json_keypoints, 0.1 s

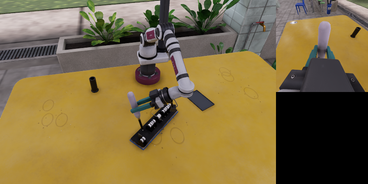R 452 -161 206, -21 -84 -50, -95 29 -8, 29. Camera 1053 -237 860, -73 11 -68, 18 98 -2
{"arm": {"points": [477.0, -60.5, 266.0, 475.3, -168.4, 208.0, 428.2, -154.2, 203.9]}}

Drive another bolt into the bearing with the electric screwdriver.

{"arm": {"points": [506.4, -26.8, 240.5, 491.9, -139.6, 201.1, 472.4, -135.2, 200.7]}}
